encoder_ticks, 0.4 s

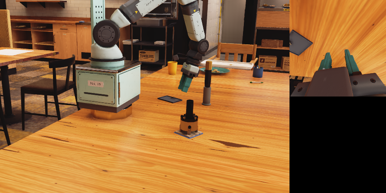R joints -27 48 16 111 -16 42 17, 287 213 105, -26 -19 -95, 60 -80 0, 37. Camera 705 -1314 498, -36 89 -27, 93 38 1
1740,2595,2230,3315,1861,2527,2244,37

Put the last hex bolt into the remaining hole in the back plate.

1577,2601,2190,3343,1899,2353,2447,37
